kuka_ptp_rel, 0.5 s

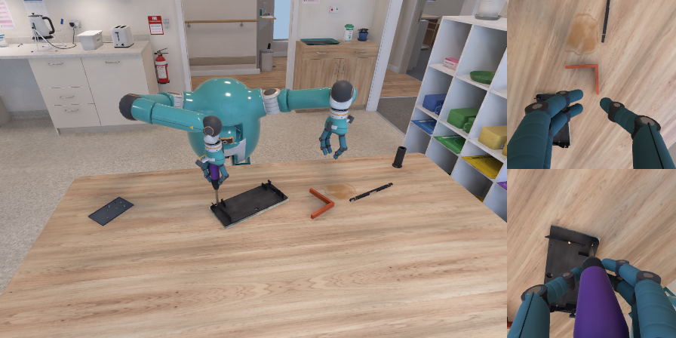R joints 133 52 -92 99 113 -82 -153, 482 -56 912, -6 0 -100, -71 -70 4, 24, tips 0 -20 144, 12 22 146, -12 20 146. L joints 112 86 -57 87 -79 111 54, 522 379 1022, 0 0 -100, 91 41 0, 24, tips 0 21 145, 12 -20 147, -12 -20 147. Torso joints 368. Base. Camera 1442 -44 1586, -83 12 -55, 14 99 0

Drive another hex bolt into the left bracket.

R: PTP_REL {A1 -0.43, A2 -0.28, A3 -1.15, A4 0.34, A5 -0.42, A6 1.42, A7 0.06}
R: GRIP(8.6)
L: PTP_REL {A1 -0.24, A2 -0.09, A3 -0.11, A4 -0.05, A5 -0.06, A6 -0.21, A7 -0.07}
L: GRIP(24.0)
SET_torso({t1 1.2})
